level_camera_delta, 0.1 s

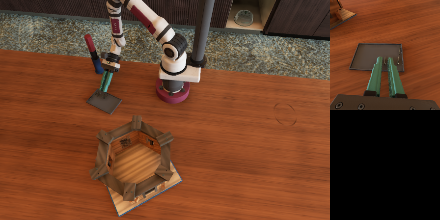R -299 897 684, -32 57 -76, -88 12 46, 12. Camera 936, 0 85 53, 100 0 0

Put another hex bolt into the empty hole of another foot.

R498509493500501500500
